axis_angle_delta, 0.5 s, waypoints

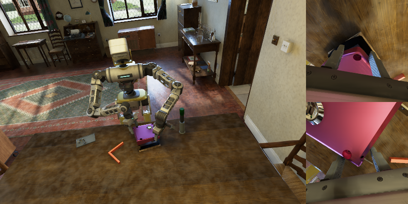R 400 22 92, 12 17 -98, 81 -58 -1, 59. L 508 191 95, -14 -16 -98, 77 -63 0, 58. Base. Camera 1372 162 987, -82 2 -57, 10 99 -11

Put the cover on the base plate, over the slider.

right position: 0.3 0.7 0.1; rotation: 0.61 -0.57 -0.55 0.9; gripper: 5.5
left position: -0.3 -1.2 -0.6; rotation: -0.72 0.46 -0.52 2.9; gripper: 5.5
base: 0.0 0.0 0.0
